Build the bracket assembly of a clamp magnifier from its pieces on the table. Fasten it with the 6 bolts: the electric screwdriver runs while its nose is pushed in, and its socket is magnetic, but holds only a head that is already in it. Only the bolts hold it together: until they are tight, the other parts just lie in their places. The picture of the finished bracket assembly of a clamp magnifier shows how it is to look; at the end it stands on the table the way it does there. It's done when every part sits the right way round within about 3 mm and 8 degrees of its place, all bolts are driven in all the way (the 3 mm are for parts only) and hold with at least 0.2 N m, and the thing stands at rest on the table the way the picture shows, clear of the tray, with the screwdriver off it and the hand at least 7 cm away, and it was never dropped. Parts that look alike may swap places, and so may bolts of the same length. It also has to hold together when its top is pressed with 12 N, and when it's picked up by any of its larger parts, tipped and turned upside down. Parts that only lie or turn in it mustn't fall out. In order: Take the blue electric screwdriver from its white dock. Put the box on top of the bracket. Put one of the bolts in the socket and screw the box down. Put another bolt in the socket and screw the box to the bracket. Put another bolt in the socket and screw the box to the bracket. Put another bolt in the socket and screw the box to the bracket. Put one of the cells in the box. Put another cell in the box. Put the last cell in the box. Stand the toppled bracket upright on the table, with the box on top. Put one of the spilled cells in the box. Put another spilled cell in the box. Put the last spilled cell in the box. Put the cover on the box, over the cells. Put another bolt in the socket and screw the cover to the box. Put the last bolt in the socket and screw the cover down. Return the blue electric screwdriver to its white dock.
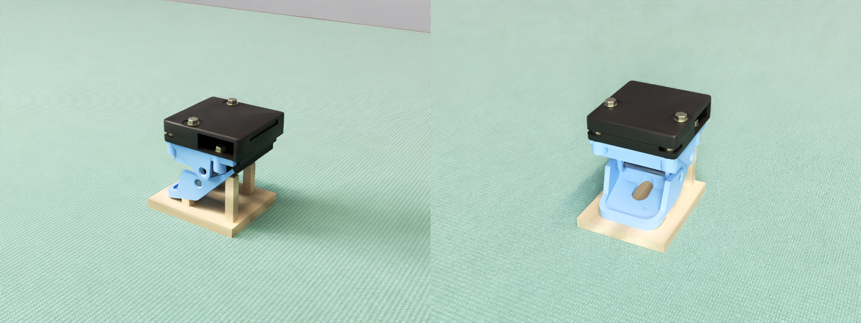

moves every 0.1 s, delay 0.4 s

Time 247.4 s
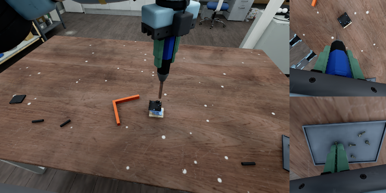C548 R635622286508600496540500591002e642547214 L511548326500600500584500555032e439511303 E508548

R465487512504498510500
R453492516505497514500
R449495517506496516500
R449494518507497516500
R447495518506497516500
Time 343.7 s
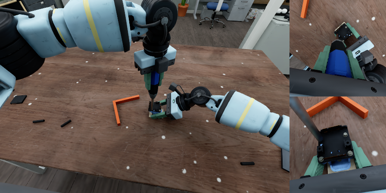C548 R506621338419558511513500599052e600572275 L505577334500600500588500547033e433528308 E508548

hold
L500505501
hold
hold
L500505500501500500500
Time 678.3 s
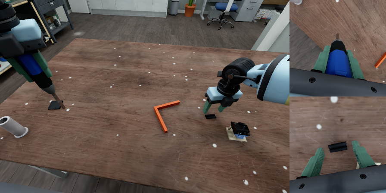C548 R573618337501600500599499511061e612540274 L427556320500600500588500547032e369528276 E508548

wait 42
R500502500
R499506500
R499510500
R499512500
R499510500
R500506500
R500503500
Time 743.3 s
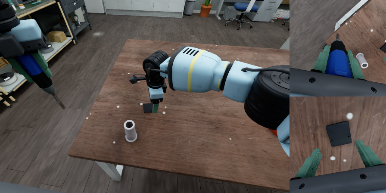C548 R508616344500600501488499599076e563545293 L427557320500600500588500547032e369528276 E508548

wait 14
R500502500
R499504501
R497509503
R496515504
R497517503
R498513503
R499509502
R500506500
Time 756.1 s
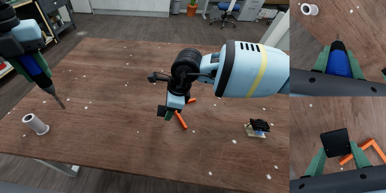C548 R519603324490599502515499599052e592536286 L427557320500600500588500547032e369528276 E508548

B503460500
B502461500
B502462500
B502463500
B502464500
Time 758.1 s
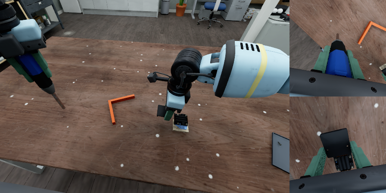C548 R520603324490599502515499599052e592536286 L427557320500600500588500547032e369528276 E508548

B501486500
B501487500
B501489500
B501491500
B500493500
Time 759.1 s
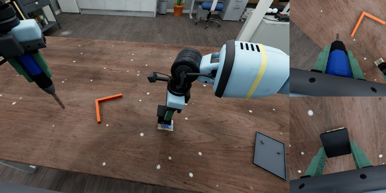C548 R519603324490599502515499599052e592536286 L427557320500600500588500547032e369528276 E508548

hold
hold
hold
hold
hold
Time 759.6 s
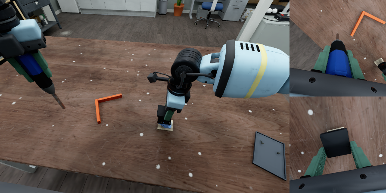C548 R519603324490599502515499599052e592536286 L427557320500600500588500547032e369528276 E508548

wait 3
R504503499
R508507497
R511510496
R511510497
R508507498
R503503499
hold
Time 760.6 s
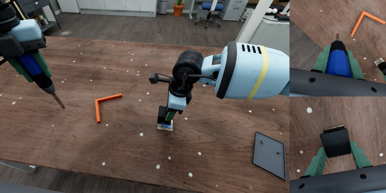C548 R522605323490599502515499599052e595538285 L427557320500600500588500547032e369528276 E508548

hold
hold
hold
hold
hold
hold
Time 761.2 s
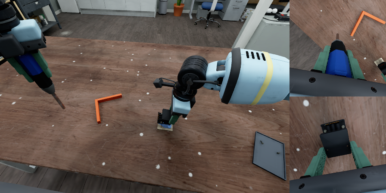C548 R524607323490599502515499599052e596539284 L427557320500600500588500547032e369528276 E508548

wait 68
R499501500
R497502500500499499500
R496502500499499498500
R495502500499500498500
R495503500500500498500
R496503501500500498500
R496503500500500498500
R496503500500500498500
R497503500
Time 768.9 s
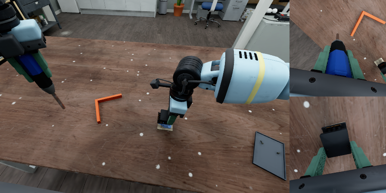C548 R522608323493600502514499599052e593539286 L427557320500600500588500547032e369528276 E508548

R499503500
R500502500
R499501500
R498500500500500499500
R498500501500500498500
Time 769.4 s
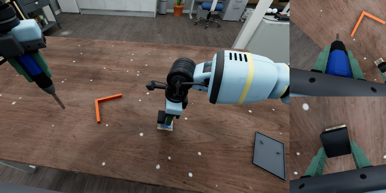C548 R521610323495600501514499599052e590539287 L427557320500600500588500547032e369528276 E508548

R499500501500500497500
R499501500501500496500
R499501500502500497500
R500501500503500498500
R500501500503500499500
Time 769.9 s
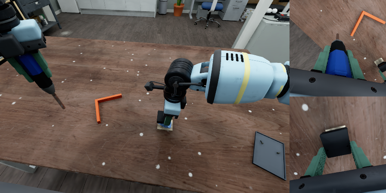C548 R520610323498600501514499599052e588539288 L427557320500600500588500547032e369528276 E508548

R500501500503500499500
hold
R500500501
R500500502
R500501502
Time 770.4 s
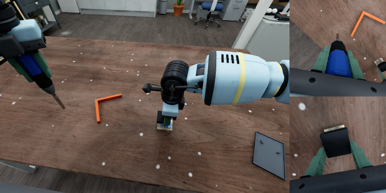C548 R520611323503600506514493599052e587538288 L427557320500600500588500547032e369528276 E508548

R500501501499500500500
R501501501498500500500
R501501501498500500500
R501501501498500500500
R500501501498500500500
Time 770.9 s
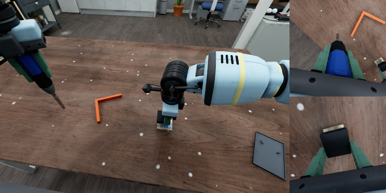C548 R520611324502600506514494599052e587538288 L427557320500600500588500547032e369528276 E508548

R500501501498500500500
hold
R500502500499500500500
R500503500
hold
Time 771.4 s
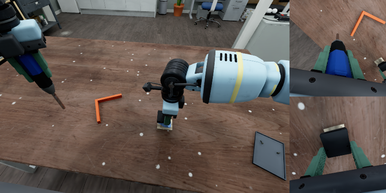C548 R520611324502600501514498599052e586539289 L427557320500600500588500547032e369528276 E508548

R500500500500500500500
hold
hold
hold
hold
hold
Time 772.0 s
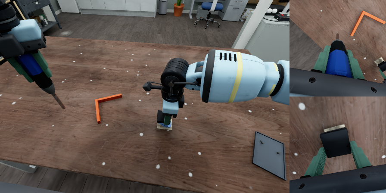C548 R520611324501600501514499599052e586539289 L427557320500600500588500547032e369528276 E508548

hold
hold
hold
hold
hold
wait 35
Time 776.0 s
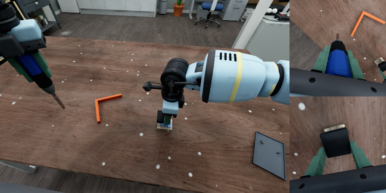C548 R520611324501600501514499599052e586539289 L427557320500600500588500547032e369528276 E508548

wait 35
R500501500
hold
R500501499
hold
hold
R501501500
hold
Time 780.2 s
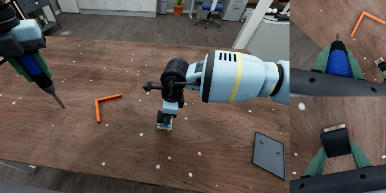C548 R520611324501600501514499599052e586539288 L427557320500600500588500547032e369528276 E508548

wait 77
R500501500
hold
hold
hold
hold
hold
hold
hold
hold
hold
hold
hold
hold
hold
hold
hold
hold
hold
hold
hold
hold
hold
hold
hold
hold
hold
hold
hold
hold
hold
hold
hold
hold
hold
hold
hold
hold
hold
hold
hold
hold
hold
hold
hold
hold
hold
hold
hold
hold
hold
hold
hold
hold
hold
hold
hold
hold
hold
hold
hold
hold
hold
hold
hold
hold
hold
hold
R500501500500500499514
R500501500500500499513
hold
hold
hold
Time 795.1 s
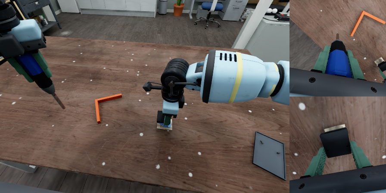C548 R520611324501600500514499599053e586539289 L427557320500600500588500547032e369528276 E508548

hold
R500498500 L503499500
R500493500 L509498499
R505488500500499501500 L519498498
R515484498500494501500 L531497497
R528484495499489500460 L539497497
R542491492499484500460 L543496496
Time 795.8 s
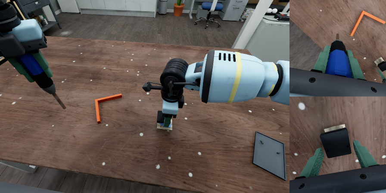C548 R520610324502600501514499599065e586539289 L429556320500600500588500547032e370528277 E508548

R551499489499480500460 L543496495e527489521
R553501488499478499466 L543496495
R552499488500478499500e538496473 L543496495
R552499489500479499500 L544497495
R552500489500479498500 L544497495
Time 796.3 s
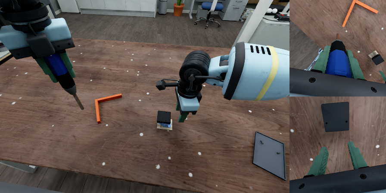C548 R537605321501600500490500600029e602536281 L449555318500600500588500547032e382523288 E508548

R552501490500479498500 L543496495e535490515
R552501490500479498500 L543495496
R552500490501479498500 L544496496
R552500491501479499500e524499464 L545497496
R552501490501479499500 L544496496
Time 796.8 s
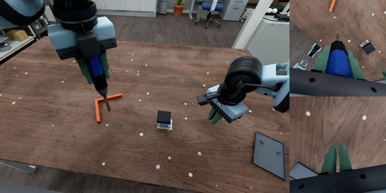C548 R566604315503600501451501587008e621535265 L473554316499600500588501548032e400518299 E508548

R552505490501479498500 L543496496
R549515490501480498500 L543497495
R544522492501481499500 L543496494
R539527492501483499500 L542496494
R530526493501487499500 L537496495e535493496
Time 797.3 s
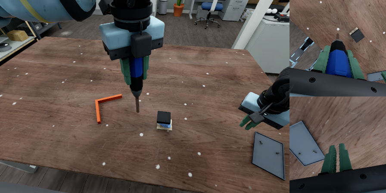C548 R595607310505600505421501562008e635537245 L497553314499600500588501547032e423515304 E508548

R517521496 L527497496
R506513499500498500500 L516498498
L506498500
L501499500
hold
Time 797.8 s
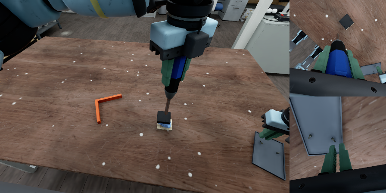C548 R613619306504600507408501539008e639542234 L517551311499600500588501547032e442512304 E508548

hold
R500500500
hold
hold
hold
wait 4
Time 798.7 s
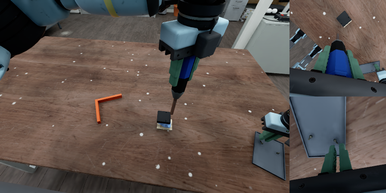C548 R613620306504600507408501539008e639543234 L519551311500600500588500547032e444512303 E508548

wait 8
R501503500
R501505500501499500500
R501506500
R501506500
R500505500
R500505500e500498502
R500505500
R500504501
R500502501
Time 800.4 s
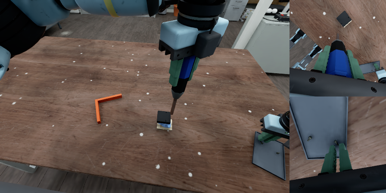C548 R614623306504600508407501538008e639544234 L519551311500600500588500547032e444512304 E508548

R500502499500500500492
R500500500 L500499500
hold
hold
hold
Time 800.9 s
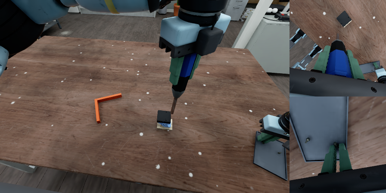C548 R614623306504600508407500538006e639542235 L519550311500600500588500547032e444511303 E508548

hold
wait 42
R500497500
R500493499
R495487500500502500500
R487482500499506500500
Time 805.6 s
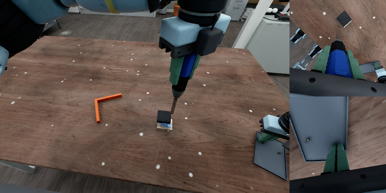C548 R614623306504600508407501538002e639542235 L519550311500600500588500547032e444511303 E508548

R473484501498512501500
R458490501496518502500
R449493500492521506500
R446494500487522511500e485496534
R445494499484522516500
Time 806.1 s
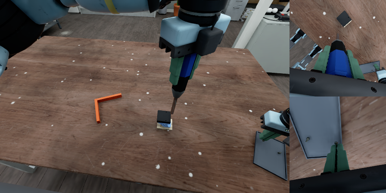C548 R607616306504600507412500547002e638540237 L519550311500600500588500547032e444511303 E508548

R443492499483522519500
R442492499483522522500
R441491501485522525500
R442491502487523527500e495515506
R442490503489523528500
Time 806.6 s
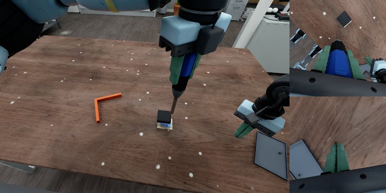C548 R578612306481597485438500578002e631539253 L519549311500600500588500547032e445511303 E508548

R442490504492522529500 L500501500500502500500
R443491504494522529500 L499506501500505500500
R445490506497523529500e501527492 L499511502500510500500
R446489508499523528500 L498517503500515500500
R457490507501519523500 L498518502500515500500
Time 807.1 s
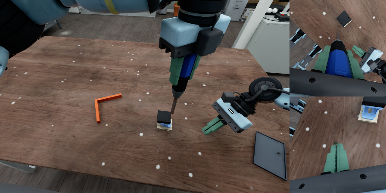C548 R546608307431570482475500597002e628550257 L519551311500600500589500546032e444512303 E508548

R471492506502514516500 L499512502500511500500
R485496504502508509500 L499506501500507500500
R495499501501503504500
hold
R501500500
